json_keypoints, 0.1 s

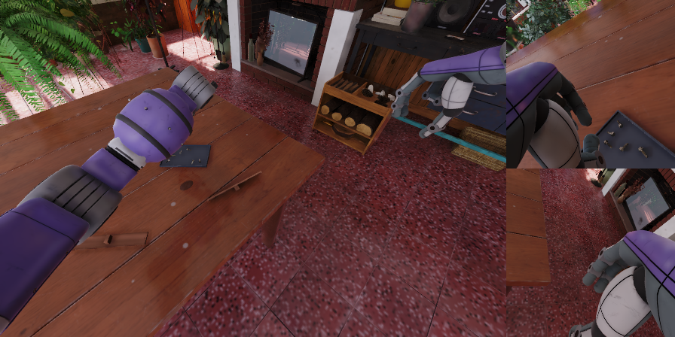R 485 -300 253, 0 0 -100, 98 21 0, 48, tips 15 15 124, 24 78 125, 6 78 125, -10 40 66. L 638 229 79, 3 9 -100, -35 -93 -9, 4, tips 18 -33 106, 18 -61 108, 6 -43 75, -10 -40 66. Base. Head -1 50. Camera 183 -1 478, 64 -1 -77, -1 -100 0
{"right": {"points": [484.9, -299.7, 373.0, 452.0, -306.8, 252.9, 518.2, -292.7, 253.0], "thumb": [15.1, 15.3, 124.1], "index": [23.8, 78.2, 125.1], "middle": [6.4, 77.9, 124.7], "ring": [-9.9, 40.2, 65.7]}, "left": {"points": [634.5, 218.2, 198.3, 633.9, 217.6, 77.7, 642.3, 240.2, 80.0], "thumb": [17.6, -32.9, 106.2], "index": [18.3, -61.0, 107.8], "middle": [6.0, -43.2, 74.6], "ring": [-10.1, -40.3, 65.8]}, "base": [0.0, 0.0, 0.000], "head": [-0.010, 0.873]}

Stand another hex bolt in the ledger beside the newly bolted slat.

{"right": {"points": [484.5, -299.7, 372.8, 451.7, -306.8, 252.8, 517.7, -292.8, 252.9], "thumb": [15.1, 15.8, 124.1], "index": [23.8, 78.4, 125.1], "ring": [-9.9, 39.9, 65.5]}, "left": {"points": [633.9, 218.3, 198.7, 633.3, 217.5, 78.1, 641.9, 240.4, 80.3], "thumb": [17.6, -32.7, 106.2], "index": [18.2, -61.1, 107.9], "middle": [6.0, -43.2, 74.0]}, "base": [1.6, -4.4, -0.005], "head": [-0.012, 0.873]}
